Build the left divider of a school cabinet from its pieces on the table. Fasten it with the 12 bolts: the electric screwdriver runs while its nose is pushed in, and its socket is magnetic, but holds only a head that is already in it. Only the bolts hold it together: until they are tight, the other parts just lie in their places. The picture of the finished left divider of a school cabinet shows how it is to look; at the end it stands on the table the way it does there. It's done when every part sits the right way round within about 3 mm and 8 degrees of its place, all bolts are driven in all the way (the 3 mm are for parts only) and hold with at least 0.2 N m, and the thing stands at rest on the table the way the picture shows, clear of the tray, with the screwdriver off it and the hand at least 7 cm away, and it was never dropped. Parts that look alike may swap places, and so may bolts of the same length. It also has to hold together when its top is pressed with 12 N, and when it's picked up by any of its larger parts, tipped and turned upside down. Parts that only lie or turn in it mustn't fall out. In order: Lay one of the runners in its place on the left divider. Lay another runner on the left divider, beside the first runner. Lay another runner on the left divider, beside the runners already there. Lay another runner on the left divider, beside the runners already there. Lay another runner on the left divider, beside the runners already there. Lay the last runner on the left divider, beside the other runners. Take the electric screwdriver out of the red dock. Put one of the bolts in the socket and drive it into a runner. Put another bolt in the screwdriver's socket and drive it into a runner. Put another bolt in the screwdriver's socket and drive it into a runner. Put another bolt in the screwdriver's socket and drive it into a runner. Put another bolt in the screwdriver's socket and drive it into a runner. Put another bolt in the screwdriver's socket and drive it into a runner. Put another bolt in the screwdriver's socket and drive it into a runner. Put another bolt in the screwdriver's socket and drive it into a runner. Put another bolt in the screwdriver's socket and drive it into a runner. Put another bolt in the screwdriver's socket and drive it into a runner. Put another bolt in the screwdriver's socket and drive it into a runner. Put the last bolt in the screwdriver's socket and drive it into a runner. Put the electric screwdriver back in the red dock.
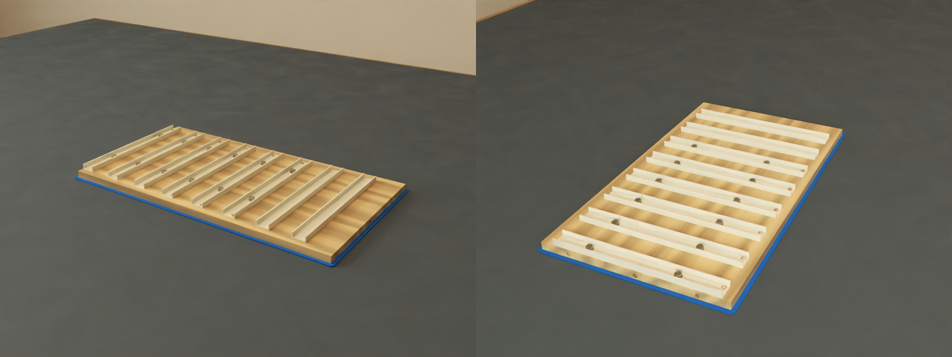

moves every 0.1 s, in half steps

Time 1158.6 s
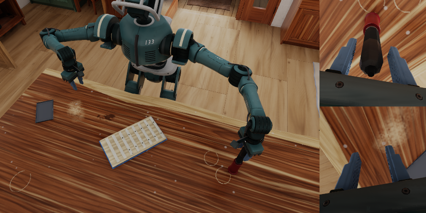C553 R388728457499600499452498412040e345693517 L585723357500600499479501598050e587683430

L499424498
L497424499
L497426499
L497434499
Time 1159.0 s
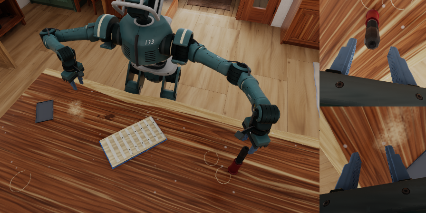C553 R388728457499600499452498412040e345693517 L585705356500600499479501598050e584677427

L500450500
L503468501
hold
L500498500
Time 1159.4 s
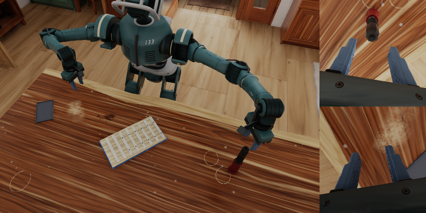C553 R388728457499600499452498412040e345693517 L585699356500600499479501598050e581674426

hold
hold
hold
hold
